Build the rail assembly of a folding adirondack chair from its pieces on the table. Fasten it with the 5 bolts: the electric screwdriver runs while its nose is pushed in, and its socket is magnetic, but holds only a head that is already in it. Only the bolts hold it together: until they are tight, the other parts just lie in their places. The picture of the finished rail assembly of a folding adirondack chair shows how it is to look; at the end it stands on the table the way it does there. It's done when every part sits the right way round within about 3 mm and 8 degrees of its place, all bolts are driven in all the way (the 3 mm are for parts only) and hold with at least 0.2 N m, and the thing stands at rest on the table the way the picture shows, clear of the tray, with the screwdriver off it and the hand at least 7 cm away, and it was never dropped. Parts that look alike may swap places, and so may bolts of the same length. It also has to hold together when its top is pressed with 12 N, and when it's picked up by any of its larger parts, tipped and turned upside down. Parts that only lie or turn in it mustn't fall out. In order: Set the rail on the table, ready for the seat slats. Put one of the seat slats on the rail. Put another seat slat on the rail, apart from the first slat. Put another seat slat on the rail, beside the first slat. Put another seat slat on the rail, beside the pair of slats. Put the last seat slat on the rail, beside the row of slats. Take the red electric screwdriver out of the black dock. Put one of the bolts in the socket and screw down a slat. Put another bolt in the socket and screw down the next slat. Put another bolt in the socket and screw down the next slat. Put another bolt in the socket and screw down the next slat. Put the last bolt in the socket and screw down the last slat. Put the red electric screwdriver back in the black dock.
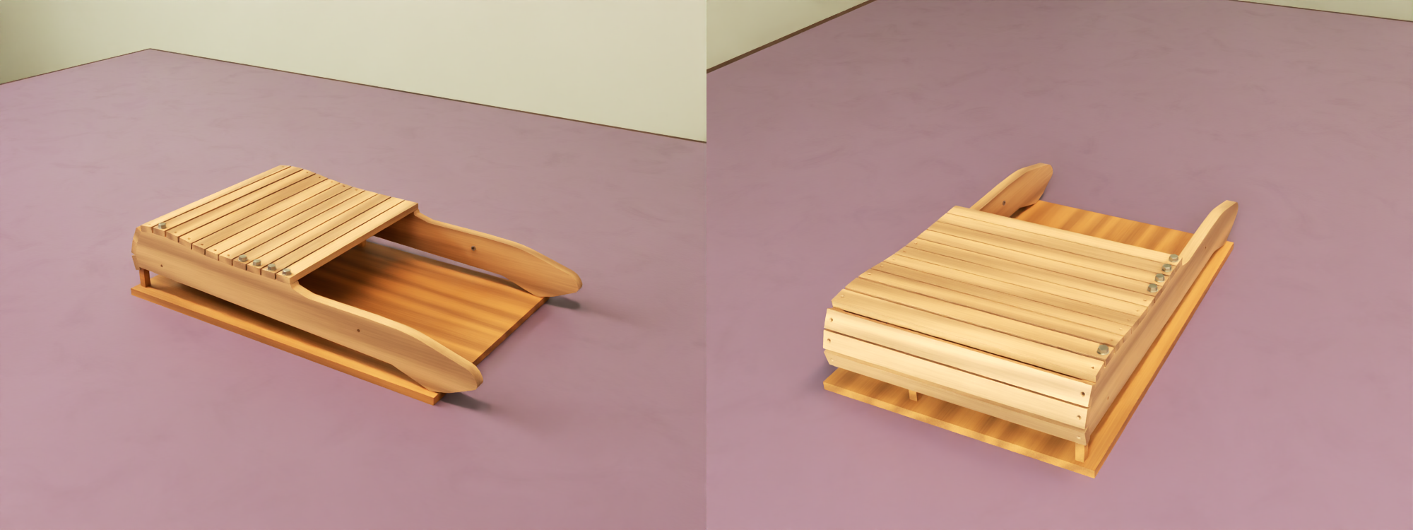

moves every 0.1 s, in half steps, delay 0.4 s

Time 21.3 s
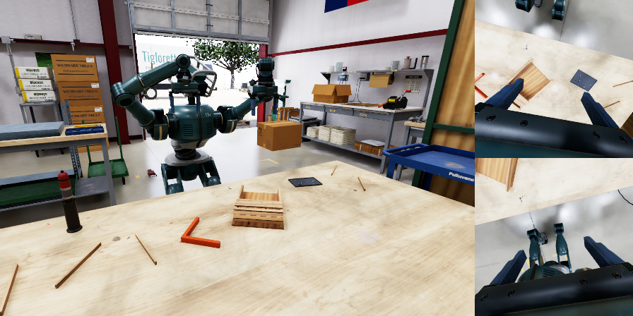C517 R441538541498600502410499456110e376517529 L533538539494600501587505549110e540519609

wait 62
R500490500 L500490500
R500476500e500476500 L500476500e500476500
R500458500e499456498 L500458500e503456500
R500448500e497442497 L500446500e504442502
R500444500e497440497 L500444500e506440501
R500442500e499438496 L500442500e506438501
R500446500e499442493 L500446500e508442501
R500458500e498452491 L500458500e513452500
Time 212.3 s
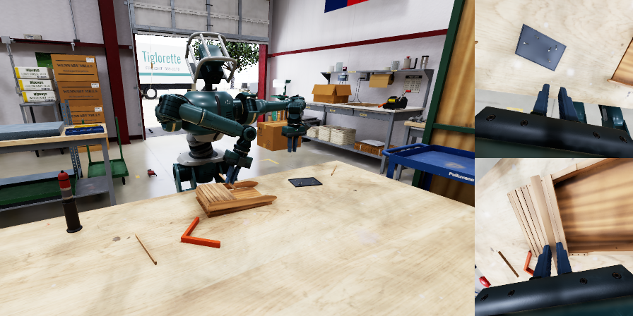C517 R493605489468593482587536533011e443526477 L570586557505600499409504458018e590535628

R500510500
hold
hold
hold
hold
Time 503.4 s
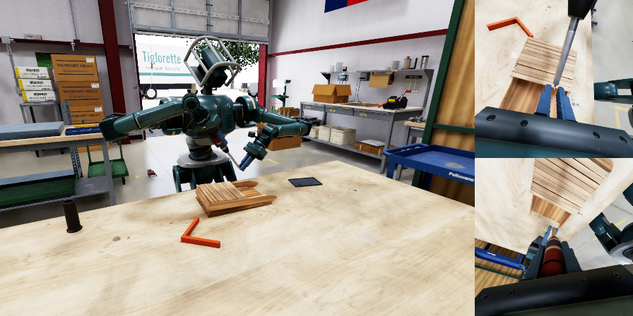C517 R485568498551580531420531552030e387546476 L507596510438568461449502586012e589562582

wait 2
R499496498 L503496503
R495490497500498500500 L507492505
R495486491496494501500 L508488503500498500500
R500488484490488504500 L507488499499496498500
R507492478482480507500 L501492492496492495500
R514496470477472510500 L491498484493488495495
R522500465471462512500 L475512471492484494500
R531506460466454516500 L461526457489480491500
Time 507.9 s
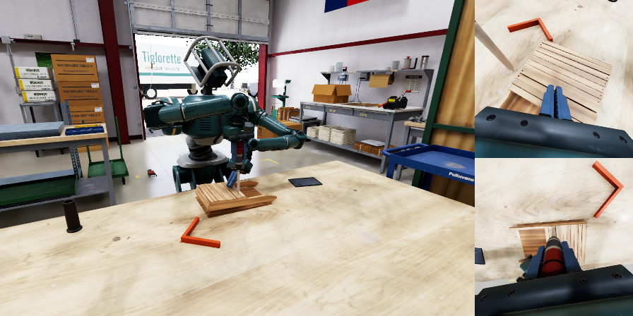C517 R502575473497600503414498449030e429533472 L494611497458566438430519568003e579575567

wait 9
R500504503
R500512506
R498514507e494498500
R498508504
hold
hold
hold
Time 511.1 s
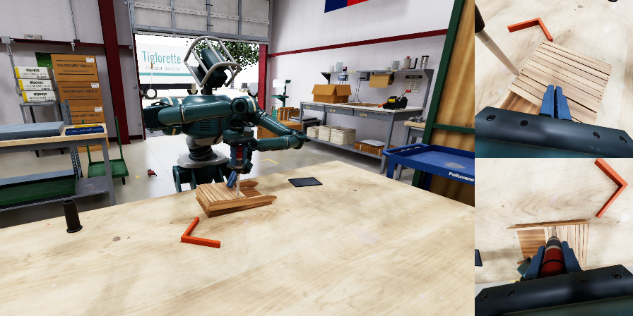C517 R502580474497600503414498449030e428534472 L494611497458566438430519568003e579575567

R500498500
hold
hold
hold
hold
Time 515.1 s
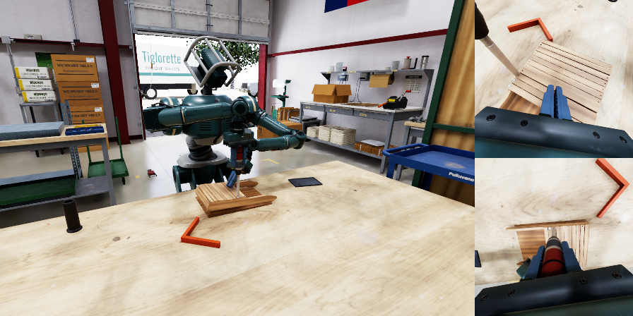C517 R502581474497600502414498449030e428535472 L494611497458566438430519568003e579575567

L501508502
hold
hold
hold
hold
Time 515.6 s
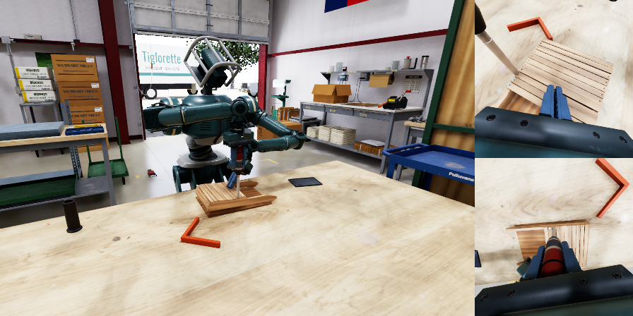C517 R502581474497600502414498449030e428535472 L495612497458566438430519568003e579576568

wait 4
Le479556521
hold
R500504500
R500510500
R500518500
R500520500
L500510500
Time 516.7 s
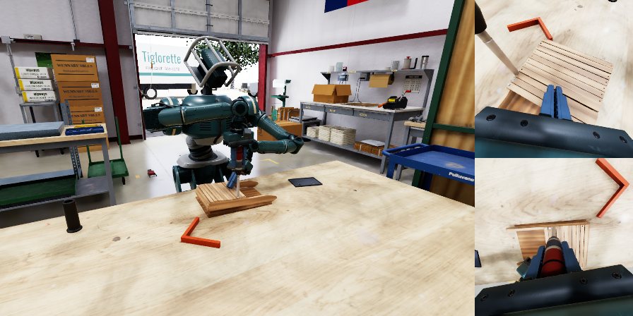C517 R502581474497600502414498449030e428535472 L495612497458566438430519568003e576583571

hold
hold
hold
hold
R499516498
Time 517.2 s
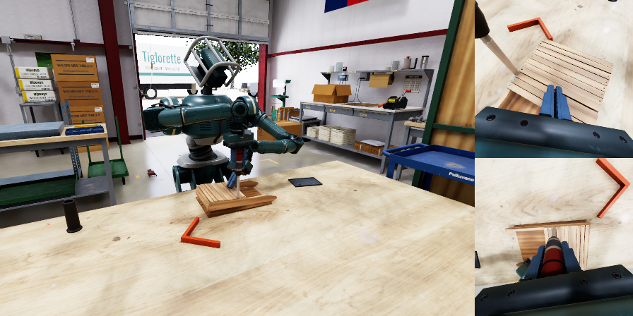C517 R502582474497600502414498449030e428536472 L495612497458566437430520568003e576583571

hold
R499514498 L500508500
hold
R500514500
L500510500
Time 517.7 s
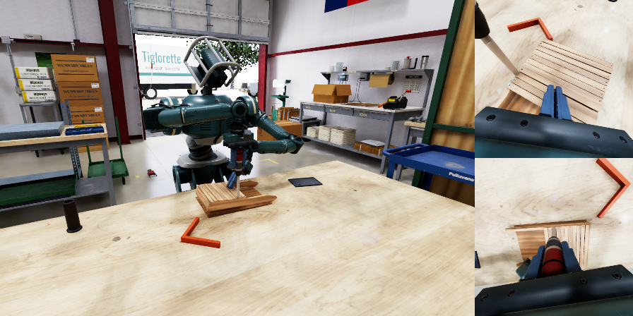C517 R502582474497600502414498449030e428536472 L495612497458566437430520568003e576583571

R500514500
hold
hold
R500516500
hold
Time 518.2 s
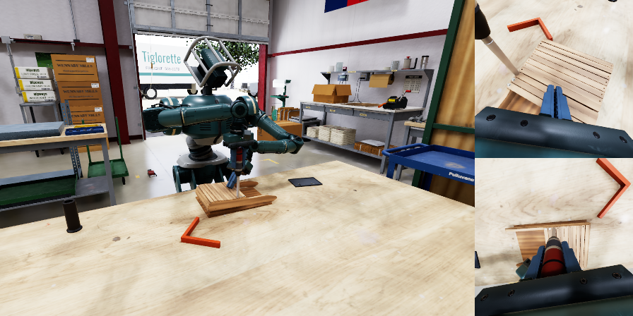C517 R502582474497600502414498449030e428536472 L495612497458566437430520568003e576583571

hold
hold
L501508502
hold
L500510500
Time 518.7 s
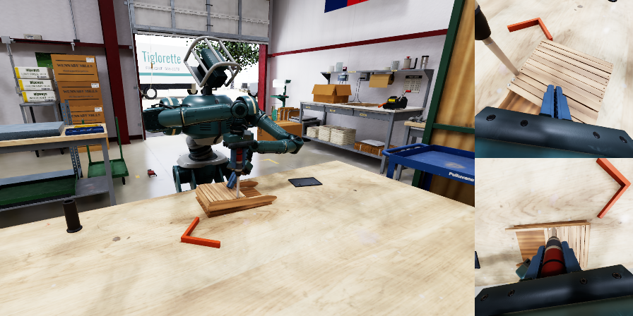C517 R502582474497600502414498449030e428536472 L495612497458566437430520568003e576583571

hold
hold
R499514498
hold
R500516500
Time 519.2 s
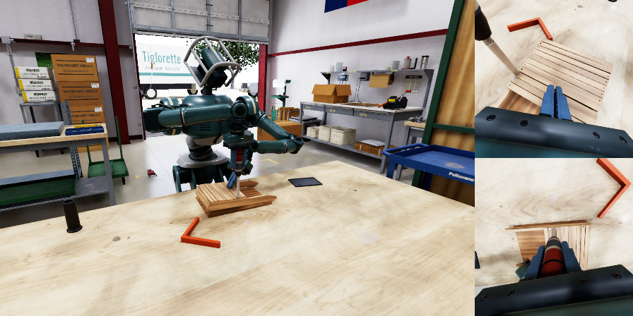C517 R502583474497600502414498449030e428536472 L495612497458566437430520568003e576583571

hold
hold
hold
hold
hold
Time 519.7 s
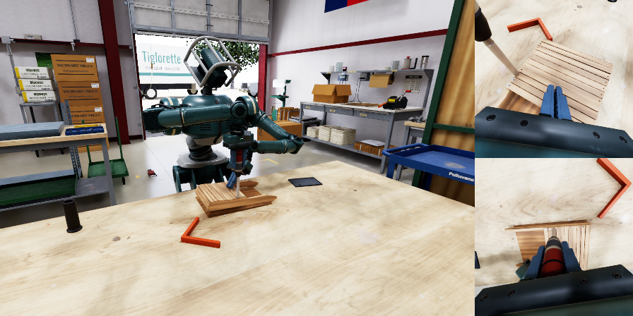C517 R502583474497600502414498449030e428536472 L494612497458565437430520568003e576583571

hold
hold
R499516498
hold
hold
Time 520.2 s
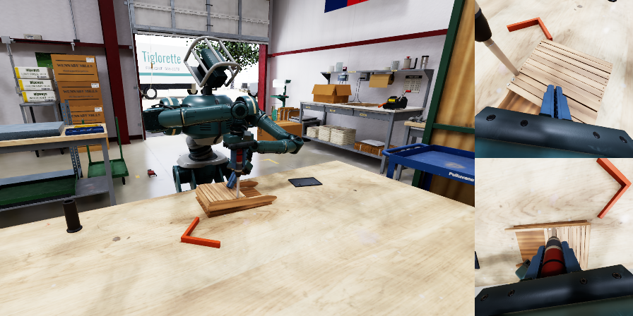C517 R502583474497600502414498449030e428536472 L495612497458566438430519568003e576583571

hold
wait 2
Re506552498
hold
R502514499
R500510500
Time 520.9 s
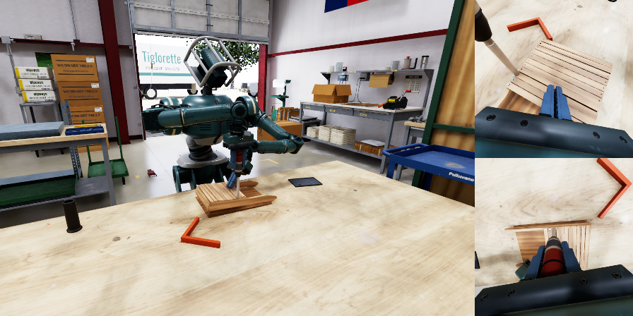C517 R502583474497600502414498449030e428536472 L495612497458566438430519568003e576583571

R500504500
R499498498
R499490498
R500484500e500482500
R500472500e500466503
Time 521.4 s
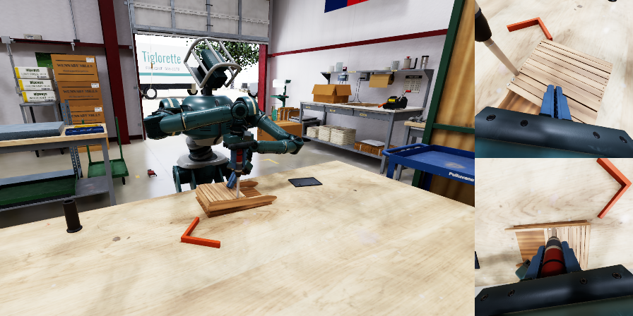C517 R502583474497600502414498449030e429542472 L495612497458566438430519568003e576584571

R500466500
R500472500
R502476499
R500488500
L502508499
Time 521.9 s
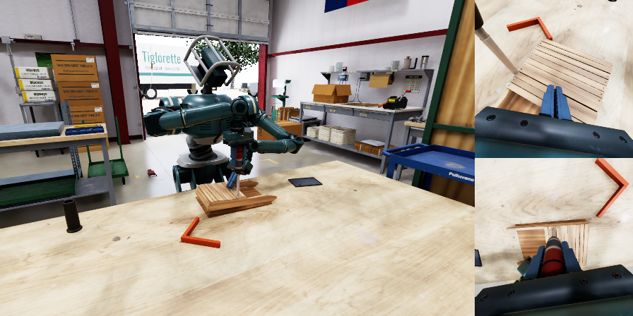C517 R502579474497600502414498449030e429538472 L494612497458566438430519568003e576583571

hold
L502510499
hold
hold
hold
hold
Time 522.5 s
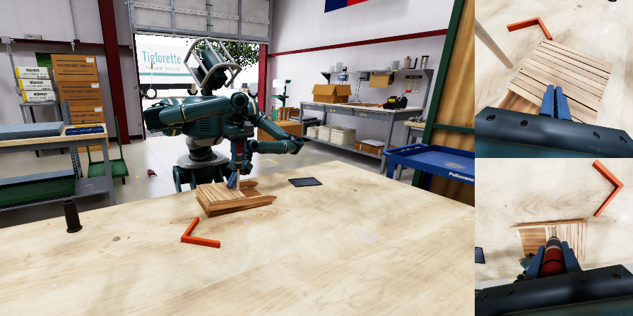C517 R502575474497600503414498449030e429535472 L495612497457566438430519568003e576584571

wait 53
R498496501502502499500 L502504499
R494494505502508496500 L503498500
R488490510506518492500 L505486503502502496500
R482488519509526486500 L514474507499504493500
R474484525514536483500 L527466513499510487508
R468480533520546480500 L542464521500518482500
R465474536524552479500 L562468529501524473500
R462474538529554478500 L580478537501532467500
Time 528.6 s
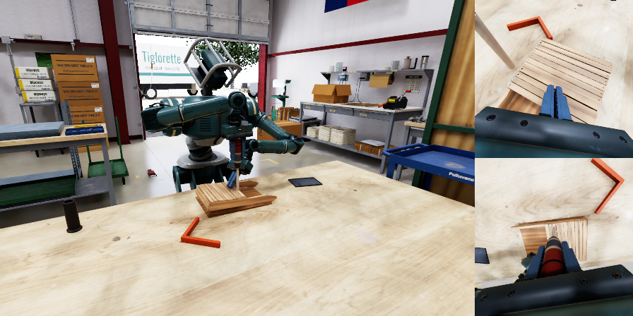C517 R501574475500600505411502454030e426536472 L495611497458567439430519569003e577583570

R460472540531554478500 L591486541503538463500
R460472540534554481500 L597492545504542462500
R463476537535550483500 L600498548504544462500
R468480533532544485500 L601500550505544464500
R475486527528534489500 L601502550507546465500
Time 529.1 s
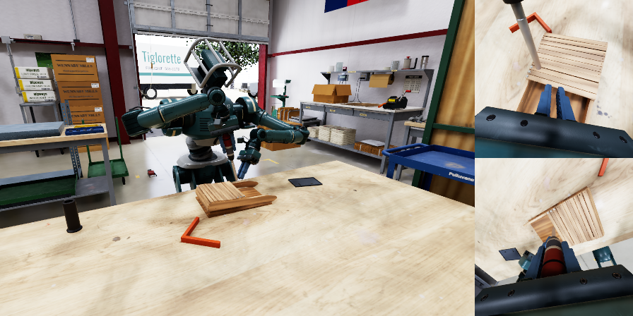C517 R492569484523596518403524496030e408539471 L508602503461574445448532580011e585570575

R484492522522524492500 L603502548508548467500
R492496515515516495500 L604506547509550468500
R497500508507508496500 L604508547511550470500e506472550
R500502503e493496504 L603510548512550471500
R501502502 L603510548513550473500
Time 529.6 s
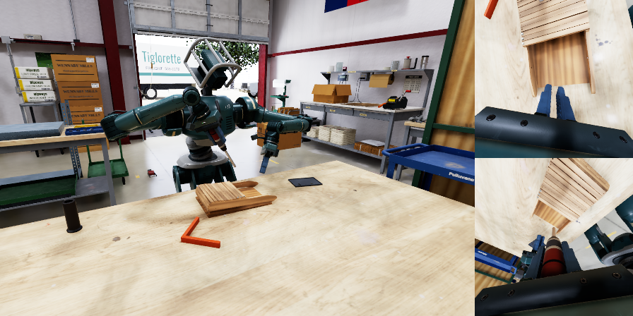C517 R482564494546584529416532543030e388543476 L534600514470587462495539592011e593558592

R500500500500500500500 L600514548516550476500
L596522547516550478500
L585528543514544483500
L571538536514538485500
L554546525511528488500
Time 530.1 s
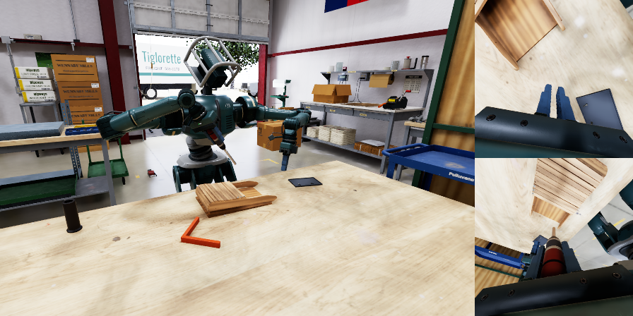C517 R482564496551580531420531552030e384544477 L560601525481596481544525586011e594551605

L537552515506520492500
L522550510503510495500
L510544505
L501534502
L500520500500500500500
